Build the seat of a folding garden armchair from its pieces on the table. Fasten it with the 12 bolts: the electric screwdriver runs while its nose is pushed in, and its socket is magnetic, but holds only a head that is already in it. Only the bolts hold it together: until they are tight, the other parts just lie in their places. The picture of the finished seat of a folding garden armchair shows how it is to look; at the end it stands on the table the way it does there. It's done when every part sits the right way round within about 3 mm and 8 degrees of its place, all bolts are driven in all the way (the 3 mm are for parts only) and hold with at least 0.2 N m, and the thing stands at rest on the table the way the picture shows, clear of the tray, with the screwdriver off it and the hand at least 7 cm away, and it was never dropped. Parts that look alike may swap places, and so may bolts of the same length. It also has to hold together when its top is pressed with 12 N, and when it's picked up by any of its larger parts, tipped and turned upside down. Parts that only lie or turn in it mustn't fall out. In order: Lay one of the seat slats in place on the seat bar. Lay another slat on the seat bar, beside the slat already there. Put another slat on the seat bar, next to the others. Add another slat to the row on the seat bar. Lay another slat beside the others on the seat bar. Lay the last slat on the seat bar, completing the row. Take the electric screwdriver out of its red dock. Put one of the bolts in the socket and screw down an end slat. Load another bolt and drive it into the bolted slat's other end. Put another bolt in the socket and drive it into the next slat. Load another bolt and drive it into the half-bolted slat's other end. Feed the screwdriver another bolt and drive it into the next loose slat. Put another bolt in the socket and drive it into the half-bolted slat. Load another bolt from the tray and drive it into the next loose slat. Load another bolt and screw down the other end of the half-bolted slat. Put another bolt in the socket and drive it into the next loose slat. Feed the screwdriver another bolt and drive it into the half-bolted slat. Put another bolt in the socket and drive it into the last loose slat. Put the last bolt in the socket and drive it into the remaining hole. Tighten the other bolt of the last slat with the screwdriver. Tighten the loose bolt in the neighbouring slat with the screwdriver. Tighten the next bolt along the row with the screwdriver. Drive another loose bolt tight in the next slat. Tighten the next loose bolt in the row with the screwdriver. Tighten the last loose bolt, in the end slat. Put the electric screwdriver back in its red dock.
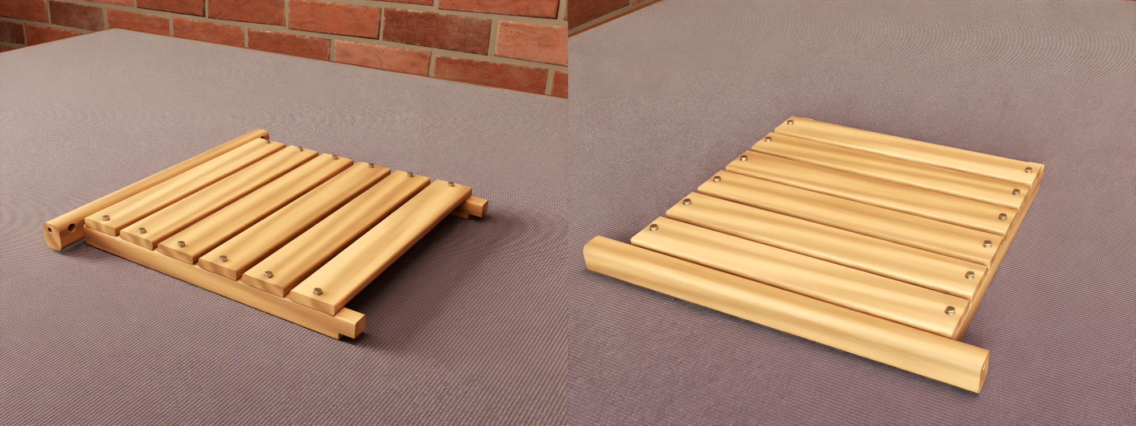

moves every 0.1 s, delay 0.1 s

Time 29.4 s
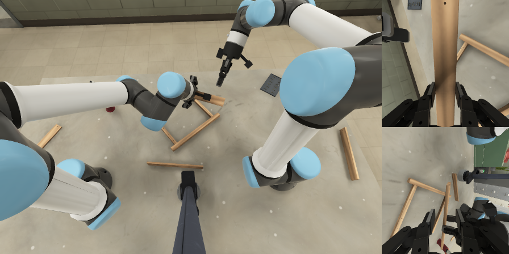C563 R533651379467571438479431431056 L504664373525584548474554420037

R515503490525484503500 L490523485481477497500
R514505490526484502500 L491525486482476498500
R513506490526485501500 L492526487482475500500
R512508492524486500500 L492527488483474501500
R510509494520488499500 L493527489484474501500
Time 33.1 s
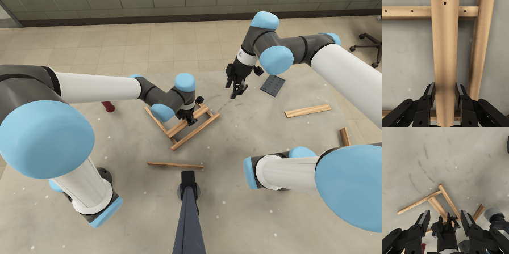C563 R543656371481597487518491402058 L496699359500600500562500422037

L504508495500501499500
L503505497
L502503498
hold
L501501499
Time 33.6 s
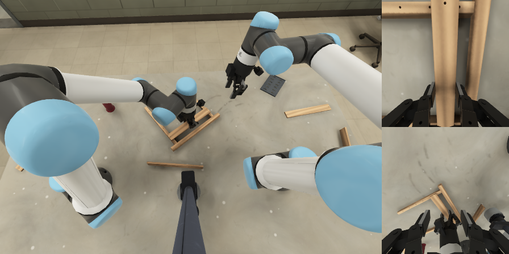C563 R543656371481597487519491402058 L497702357500600500562500421037

L501501499
L501501499
hold
L500501500500500500514
L500501500500500500508
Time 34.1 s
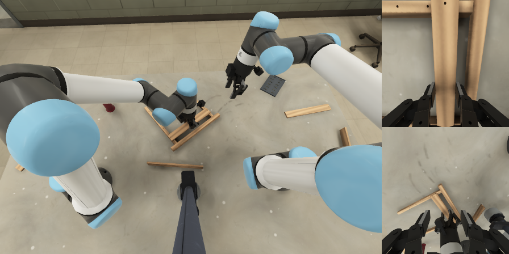C563 R543656371481597487519491402058 L498703357500600500562500421037

hold
hold
L500499500
L500497500
L500494501500501500500
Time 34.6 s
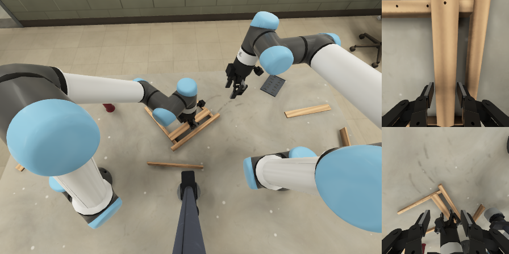C563 R543656371481597487519491402058 L498703357500600500562500421045

L500491502500505500500
L499491502500512500500
L498494503500521500500
L498498505500527500500
L497500506500530500500
